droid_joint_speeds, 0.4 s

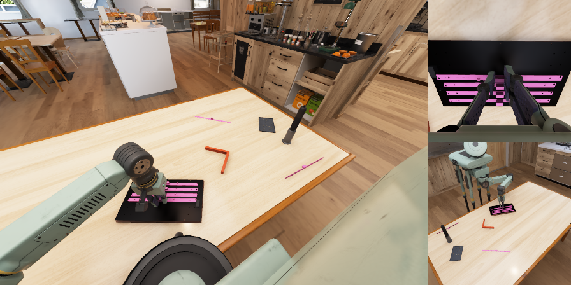R joints -76 89 83 143 86 94 143, 522 21 50, 1 0 -100, 51 86 0, 17. Torso joints 607. Base. Head -30 45. Camera 226 -40 579, 61 -35 -71, -50 -87 0

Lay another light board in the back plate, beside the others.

[0.00, -0.01, 0.04, 0.00, 0.03, -0.01, 0.00, 0.91, 0.000, 0.000, 0.000, 0.000, 0.00, 0.00]
